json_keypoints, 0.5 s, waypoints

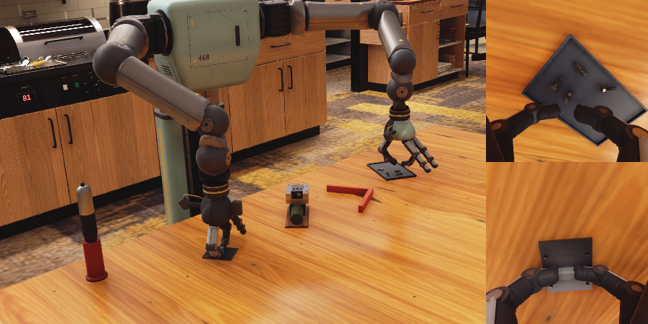R 604 -285 5, 0 0 -100, -67 74 0, 13, tips 0 -17 129, 23 102 129, 0 14 131, -23 102 130. L 464 408 25, 0 0 -100, -95 -32 0, 14, tips 0 17 129, 23 -103 129, 0 -15 131, -23 -103 129. Base. Camera 1766 -872 660, -82 47 -32, 51 86 -6
{"right": {"points": [604.0, -285.6, 124.8, 614.7, -297.7, 4.7, 592.6, -273.2, 4.8], "thumb": [0.0, -17.0, 129.4], "index": [23.0, 102.2, 129.4], "middle": [0.0, 13.7, 130.5], "ring": [-23.0, 102.0, 129.6]}, "left": {"points": [463.8, 407.8, 144.5, 448.2, 402.7, 24.4, 480.5, 413.5, 24.6], "thumb": [0.0, 16.8, 128.9], "index": [23.0, -102.6, 129.2], "middle": [0.0, -14.9, 130.7], "ring": [-23.0, -102.8, 128.9]}, "base": [0.0, 0.0, 0.000]}

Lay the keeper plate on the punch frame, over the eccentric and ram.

{"right": {"points": [603.9, -285.3, 124.5, 610.2, -292.6, 4.5, 596.8, -277.8, 4.5], "thumb": [0.0, -8.8, 123.6], "index": [23.0, 90.0, 139.2], "middle": [0.0, -1.1, 122.8], "ring": [-23.0, 89.4, 139.3]}, "left": {"points": [463.9, 407.8, 144.5, 448.5, 402.8, 24.4, 480.4, 413.5, 24.6], "thumb": [0.0, 16.9, 129.0], "index": [23.0, -102.6, 128.9], "middle": [0.0, -14.6, 130.9], "ring": [-23.0, -102.8, 128.8]}, "base": [-0.1, 0.1, 0.000]}
